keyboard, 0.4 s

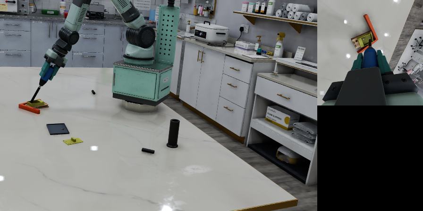R -502 434 1764, -43 89 -14, -66 -42 -62, 37. Camera 598, 3 29 96, 100 -10 0

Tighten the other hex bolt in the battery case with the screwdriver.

> a1 r6 s1 l1 x37
